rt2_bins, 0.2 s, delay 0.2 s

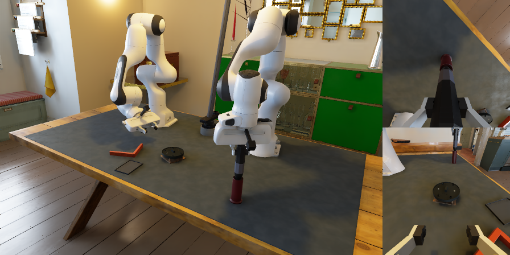R 370 -148 105, 16 93 -34, 99 -17 0, 60. L 544 438 209, 0 0 -100, 64 -77 1, 32. Camera 1394 772 633, -79 -51 -35, -55 83 3

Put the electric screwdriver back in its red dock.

0 128 128 128 128 128 128 64 128 128 126 128 128 128 255
